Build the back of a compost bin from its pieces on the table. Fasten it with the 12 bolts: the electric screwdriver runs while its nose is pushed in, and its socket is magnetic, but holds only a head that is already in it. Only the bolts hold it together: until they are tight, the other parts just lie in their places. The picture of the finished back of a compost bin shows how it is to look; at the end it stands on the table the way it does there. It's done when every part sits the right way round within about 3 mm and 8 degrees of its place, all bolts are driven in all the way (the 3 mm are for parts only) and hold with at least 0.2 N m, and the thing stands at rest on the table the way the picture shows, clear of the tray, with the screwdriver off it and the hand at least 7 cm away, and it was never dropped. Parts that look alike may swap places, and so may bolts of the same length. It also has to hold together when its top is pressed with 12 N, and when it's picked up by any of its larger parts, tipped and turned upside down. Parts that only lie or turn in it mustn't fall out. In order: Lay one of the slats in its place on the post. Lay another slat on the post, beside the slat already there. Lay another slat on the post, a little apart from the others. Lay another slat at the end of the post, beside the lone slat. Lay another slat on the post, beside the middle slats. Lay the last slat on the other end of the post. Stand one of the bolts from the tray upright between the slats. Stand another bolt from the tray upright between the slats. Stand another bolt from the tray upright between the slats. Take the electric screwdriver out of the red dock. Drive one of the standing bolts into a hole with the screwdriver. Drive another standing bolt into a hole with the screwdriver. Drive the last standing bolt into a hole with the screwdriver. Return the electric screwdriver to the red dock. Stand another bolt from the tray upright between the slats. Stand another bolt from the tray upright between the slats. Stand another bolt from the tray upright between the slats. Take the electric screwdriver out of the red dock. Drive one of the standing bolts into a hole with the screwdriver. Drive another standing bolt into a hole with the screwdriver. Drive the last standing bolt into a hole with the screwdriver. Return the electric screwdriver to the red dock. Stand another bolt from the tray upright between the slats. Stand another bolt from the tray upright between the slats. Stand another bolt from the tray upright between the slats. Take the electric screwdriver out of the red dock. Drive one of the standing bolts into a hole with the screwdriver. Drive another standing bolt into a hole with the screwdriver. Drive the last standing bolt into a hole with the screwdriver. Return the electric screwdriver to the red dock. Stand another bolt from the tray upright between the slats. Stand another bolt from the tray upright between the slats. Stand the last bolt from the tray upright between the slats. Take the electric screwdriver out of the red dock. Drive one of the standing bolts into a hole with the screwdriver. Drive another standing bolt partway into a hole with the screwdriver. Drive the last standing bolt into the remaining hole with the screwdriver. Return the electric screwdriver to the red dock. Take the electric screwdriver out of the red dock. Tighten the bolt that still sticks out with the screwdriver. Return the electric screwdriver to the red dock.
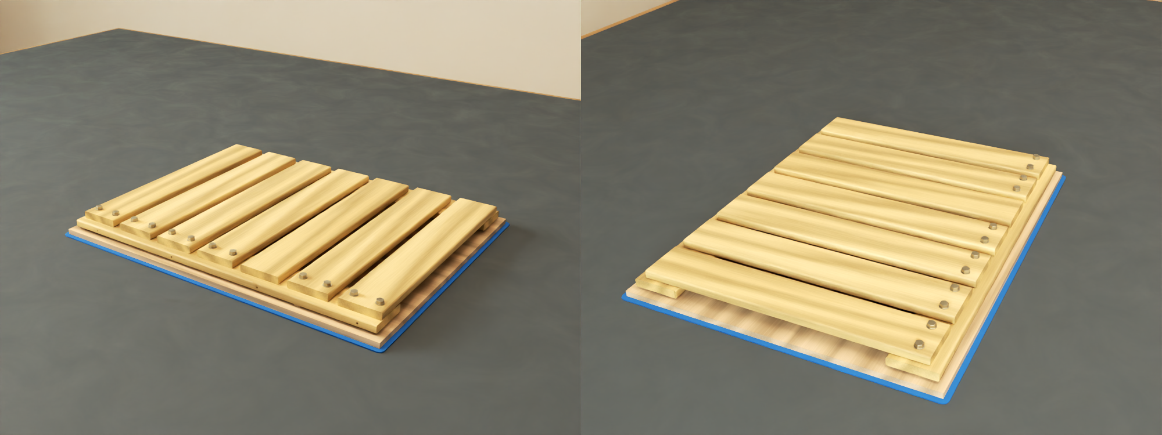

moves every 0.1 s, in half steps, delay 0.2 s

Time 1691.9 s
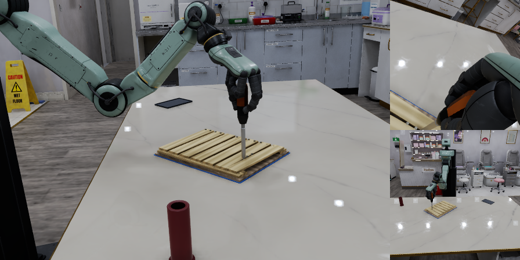C519 R527568505501600501571500430019t520537649i531574650m508577649r487551567e436565530

R501472492
R502478483
R502488486
R501494494
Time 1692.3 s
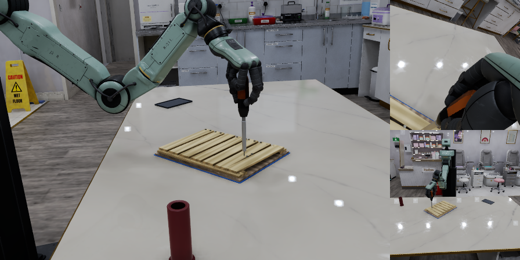C519 R528563503501600501571501430019t520537649i531574650m508577649r487551567e438562528

hold
hold
hold
hold
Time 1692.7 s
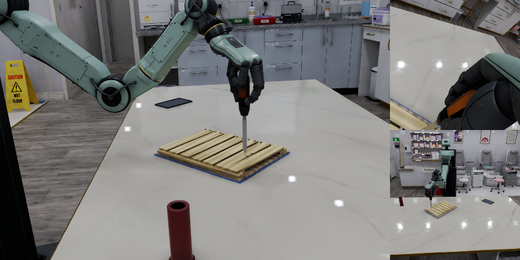C519 R528562502501600501571501430019t520537649i531574650m508577649r487551567e438562528

hold
hold
Rt504538484
hold
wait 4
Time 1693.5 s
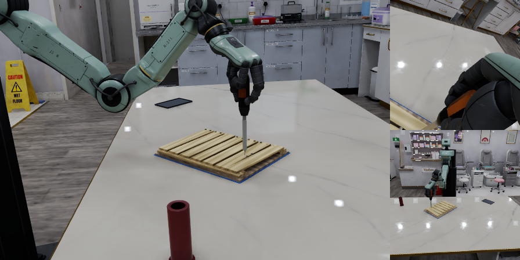C519 R528562502501600501571501430019t520537649i531574650m508577649r487551567e438562528

hold
hold
hold
hold
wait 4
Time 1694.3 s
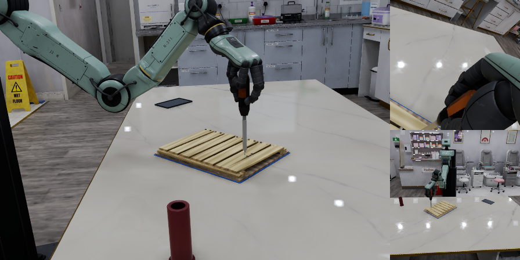C519 R528562502501600501571501430019t520537649i531574650m508577649r487551567e438562528

hold
hold
hold
hold
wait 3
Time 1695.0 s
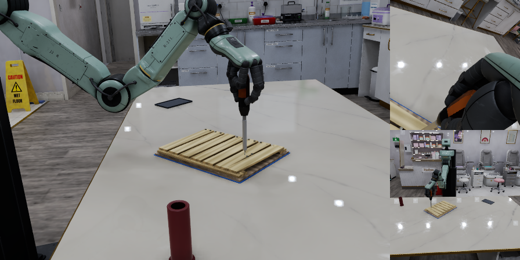C519 R528562502501600501571501430019t520537649i531574650m508577649r487551567e438562528

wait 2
R506498508
R516498521
R528498537500498500500
R538500549502498499500
R544500557
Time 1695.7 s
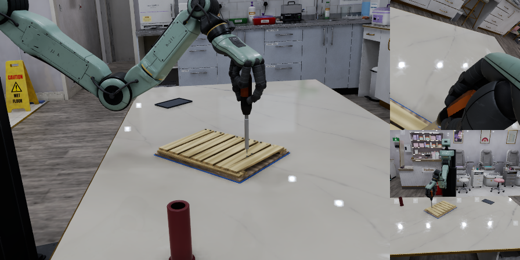C519 R531562507500600502572501431019t520537649i530574650m508577649r487551567e440560530

R546498560502500499500
R545498559502500499500
R542496559502500499500
R535496549
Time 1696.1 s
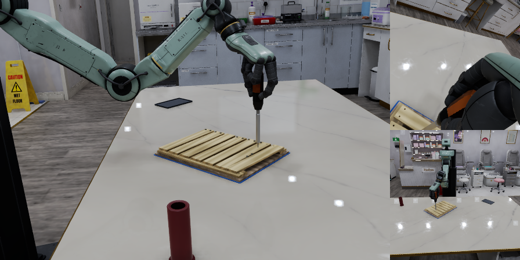C519 R542563520500600503572502431019t520537649i530574650m508577649r487551567e445554537

R524498535502500499500
R512498519
R504498505
R500498500m499483492
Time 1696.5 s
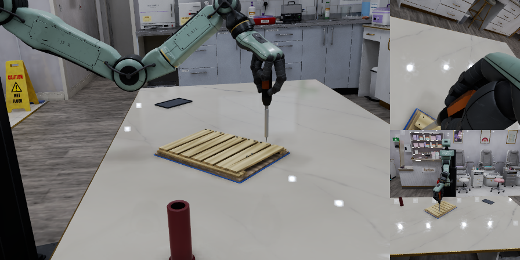C519 R548563528501600504572502431019t520537649i530574650m508577649r487551567e448549541

hold
hold
hold
hold
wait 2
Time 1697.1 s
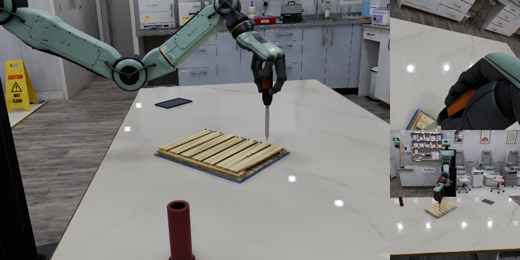C519 R548563528501600504572502431019t520537648i530574650m508577649r487551567e448549541

hold
hold
hold
Rt504538484
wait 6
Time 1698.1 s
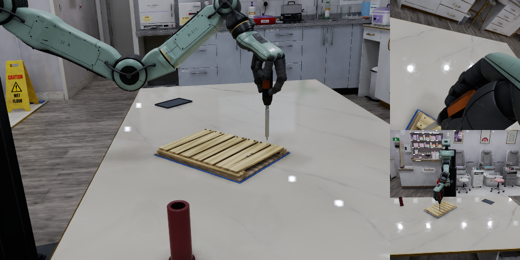C519 R548563528501600504572502431019t520537648i530574650m508577649r487551567e448549541

hold
hold
hold
hold
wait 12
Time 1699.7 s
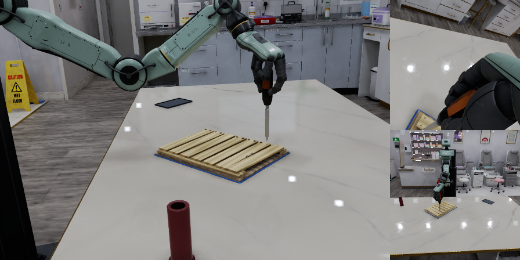C519 R548563528501600504572502431019t520537648i530574650m508577649r487551567e448549541

hold
hold
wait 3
R500498503
R500502507
